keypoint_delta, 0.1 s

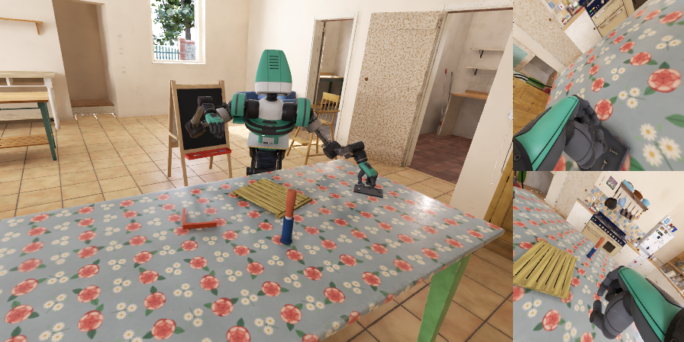R -157 415 1391, 13 97 -21, 50 -25 -83, 1, tips 18 35 106, 18 59 108, 6 44 74, -10 40 66, -21 39 59. L 612 630 1373, 0 100 0, -63 0 78, 2, tips 18 -35 106, 18 -59 108, 7 -44 74, -10 -40 66, -21 -39 59. Base. Camera 1424, 2 38 92, 100 -6 0

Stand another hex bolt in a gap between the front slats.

R500500500498501504502499496t500499500i500500500m500500500r500501499l500500500 L530502512499501501502501504t500500501i501501500m500500500r500500500l500500500
